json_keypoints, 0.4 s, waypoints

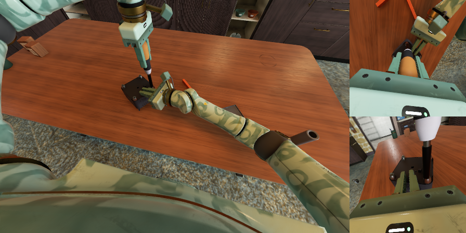R 483 230 94, 22 94 -25, 97 -22 1, 10. L 520 206 223, 0 -1 -100, -100 0 0, 34. Base. Head 14 60. Camera 179 15 481, 48 12 -87, 24 -97 0
{"right": {"points": [456.5, 116.7, 124.7, 468.2, 233.1, 94.0, 497.3, 226.4, 94.3]}, "left": {"points": [520.2, 207.8, 343.3, 492.6, 206.2, 223.4, 546.8, 206.0, 223.2]}, "base": [0.0, 0.0, 0.000], "head": [0.245, 1.052]}

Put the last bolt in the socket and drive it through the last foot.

{"right": {"points": [457.9, 117.7, 121.7, 469.4, 233.7, 89.5, 498.7, 227.0, 89.8]}, "left": {"points": [521.5, 209.1, 337.0, 511.6, 208.4, 217.0, 532.0, 208.3, 217.0]}}
